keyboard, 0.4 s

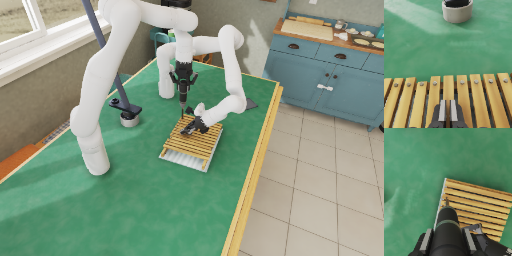R -8 625 977, 1 100 2, 99 -1 -11, 36. L 6 817 870, -69 70 17, 33 10 94, 4. Camera 889, 4 67 74, 100 -5 0

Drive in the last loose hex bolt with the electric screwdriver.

R> a1 w2 q11 x10 L> z3
